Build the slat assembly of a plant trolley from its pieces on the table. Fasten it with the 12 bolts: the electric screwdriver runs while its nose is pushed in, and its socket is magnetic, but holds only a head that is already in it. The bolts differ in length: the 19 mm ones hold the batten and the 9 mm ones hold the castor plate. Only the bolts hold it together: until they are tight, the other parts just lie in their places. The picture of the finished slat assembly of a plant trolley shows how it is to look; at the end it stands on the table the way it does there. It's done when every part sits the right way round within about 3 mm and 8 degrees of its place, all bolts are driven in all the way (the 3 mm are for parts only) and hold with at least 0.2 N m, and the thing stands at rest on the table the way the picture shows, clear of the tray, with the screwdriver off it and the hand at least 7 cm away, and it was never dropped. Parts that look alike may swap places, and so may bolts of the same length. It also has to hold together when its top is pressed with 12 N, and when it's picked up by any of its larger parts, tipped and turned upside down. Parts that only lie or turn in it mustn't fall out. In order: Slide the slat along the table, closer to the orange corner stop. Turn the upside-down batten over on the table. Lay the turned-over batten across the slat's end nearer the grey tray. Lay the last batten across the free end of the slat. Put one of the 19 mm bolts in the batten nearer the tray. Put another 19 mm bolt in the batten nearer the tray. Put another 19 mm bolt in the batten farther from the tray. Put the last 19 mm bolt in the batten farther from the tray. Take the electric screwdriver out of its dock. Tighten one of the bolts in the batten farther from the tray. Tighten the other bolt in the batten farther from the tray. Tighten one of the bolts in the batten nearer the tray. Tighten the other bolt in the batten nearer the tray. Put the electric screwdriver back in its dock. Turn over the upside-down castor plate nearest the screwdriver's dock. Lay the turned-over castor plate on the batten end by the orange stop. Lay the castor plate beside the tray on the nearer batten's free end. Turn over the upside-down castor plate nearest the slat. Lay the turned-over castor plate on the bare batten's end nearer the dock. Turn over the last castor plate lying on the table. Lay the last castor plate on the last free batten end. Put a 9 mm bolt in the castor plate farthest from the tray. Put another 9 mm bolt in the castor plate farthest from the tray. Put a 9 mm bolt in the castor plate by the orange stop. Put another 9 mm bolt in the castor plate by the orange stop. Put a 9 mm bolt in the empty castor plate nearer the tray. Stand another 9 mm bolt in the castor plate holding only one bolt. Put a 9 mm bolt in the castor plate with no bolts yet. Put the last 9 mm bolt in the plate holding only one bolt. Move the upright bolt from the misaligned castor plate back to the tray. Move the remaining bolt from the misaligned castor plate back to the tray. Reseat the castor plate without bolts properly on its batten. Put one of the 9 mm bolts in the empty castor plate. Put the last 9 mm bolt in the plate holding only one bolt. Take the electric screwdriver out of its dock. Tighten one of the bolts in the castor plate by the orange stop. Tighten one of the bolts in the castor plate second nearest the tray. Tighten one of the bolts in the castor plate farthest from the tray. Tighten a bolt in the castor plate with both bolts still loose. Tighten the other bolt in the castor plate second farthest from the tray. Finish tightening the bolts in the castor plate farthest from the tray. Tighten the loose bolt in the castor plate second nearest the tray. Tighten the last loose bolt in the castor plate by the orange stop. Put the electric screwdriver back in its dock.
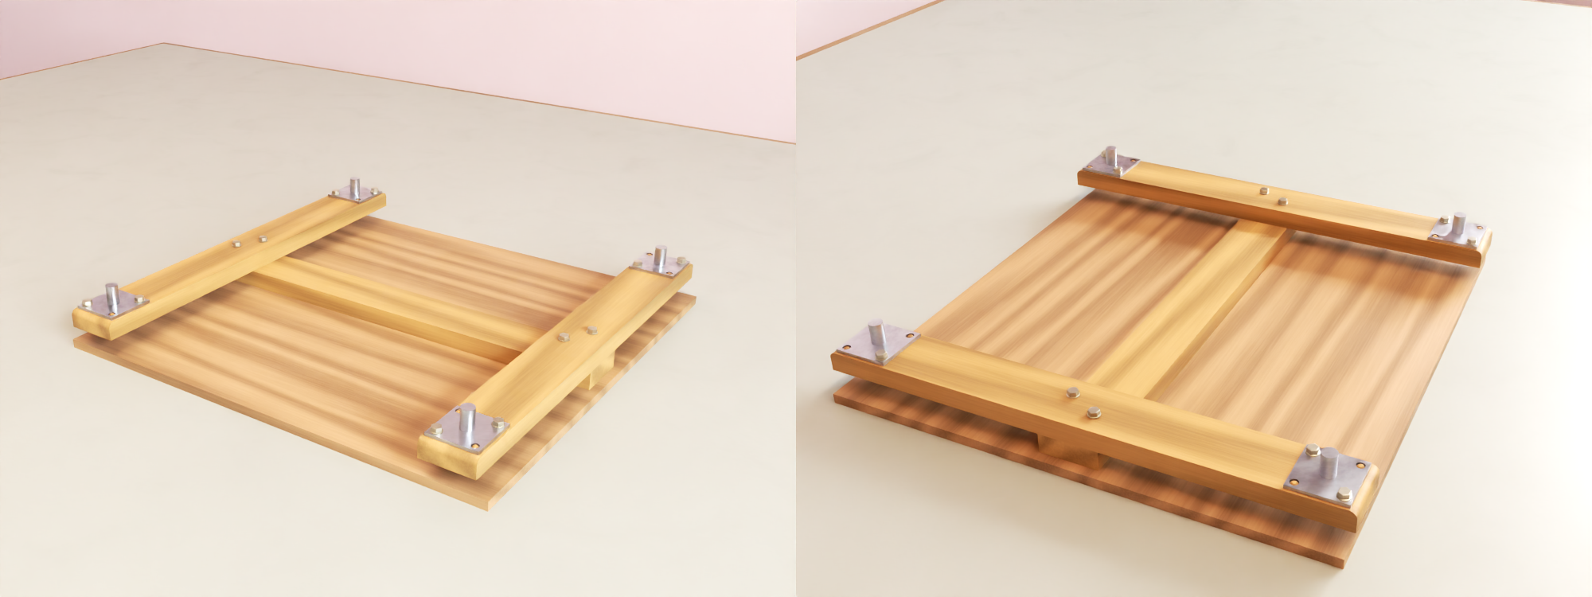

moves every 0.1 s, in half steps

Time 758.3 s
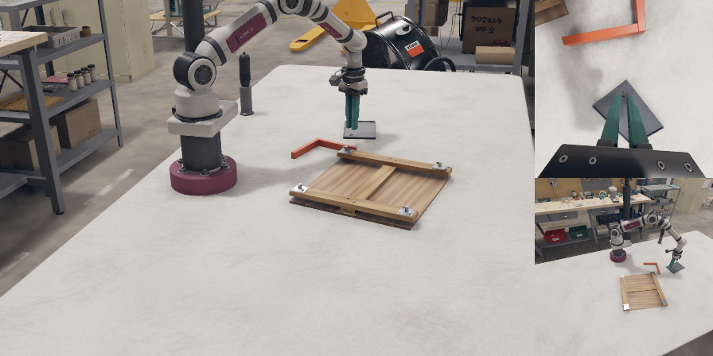C524 R557656683499600501437499578011

R499518498
R500516500
R500516500
R500514500
R500510500
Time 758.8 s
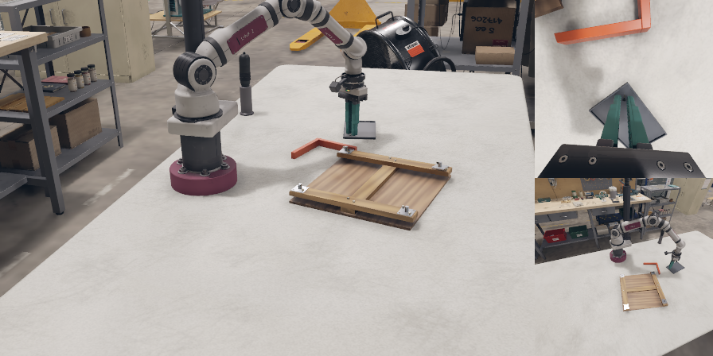C524 R556660683499600500436499577011

hold
R503502501
hold
R500502500
hold
